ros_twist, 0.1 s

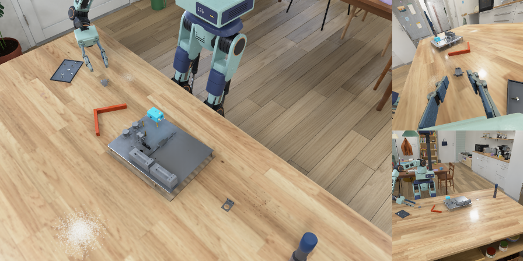R 493 -187 815, 28 87 -40, 95 -31 0, 56. Base. Camera 1016 992 1765, -45 -48 -75, -72 69 0

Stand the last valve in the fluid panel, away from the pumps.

twist: {linear: {x: 0.000, y: 0.000, z: 0.000}, angular: {x: 0.00, y: 0.00, z: 0.00}}
gripper: {position: 0.056}
cmd_vel: {linear: {x: 0.000, y: 0.000}, angular: {z: 0.00}}
